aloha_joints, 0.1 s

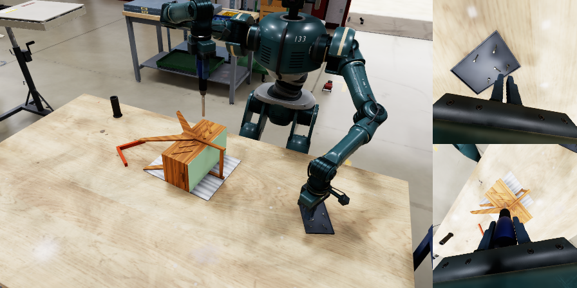R joints 116 41 -90 93 -68 105 -90, 450 -192 415, 0 1 -100, 57 82 0, 35. L joints 64 31 -71 56 -111 81 87, 578 276 49, 0 0 -100, 90 -43 0, 8. Torso joints 412. Base. Camera 1315 269 860, -72 -34 -61, -43 90 1
[1.111, 0.540, -1.245, 0.972, -1.934, 1.415, 1.525, 0.07, 2.026, 0.719, -1.572, 1.628, -1.194, 1.839, -1.571, 0.31, 0.412, 0.000, 0.000, 0.000]

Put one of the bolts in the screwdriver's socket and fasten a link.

[1.111, 0.541, -1.245, 0.975, -1.934, 1.415, 1.527, 0.08, 2.027, 0.719, -1.571, 1.628, -1.193, 1.841, -1.570, 0.01, 0.412, 0.000, 0.000, 0.000]
